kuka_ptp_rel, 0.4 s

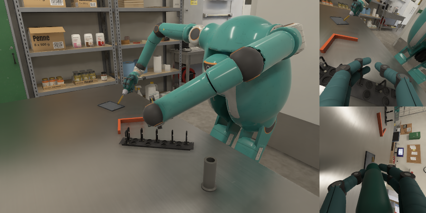R joints 35 100 -97 74 46 70 31, 335 -578 839, 72 55 -42, 33 26 91, 26, tips 0 -22 145, 12 20 146, -12 21 146. L joints 94 37 -105 65 -8 69 168, 439 -10 867, -52 -71 -47, -85 48 22, 8, tips 0 13 146, 12 -12 147, -12 -13 147. Torso joints 461. Base. Camera 889 732 1259, -48 -80 -36, -85 52 -2

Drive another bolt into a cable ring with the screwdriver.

R: PTP_REL {A1 -0.24, A2 -0.79, A3 0.14, A4 -0.92, A5 0.12, A6 0.31, A7 0.07}
R: GRIP(11.3)
L: PTP_REL {A1 0.07, A2 0.04, A3 0.01, A4 0.05, A5 -0.01, A6 -0.02, A7 0.03}
L: GRIP(8.8)
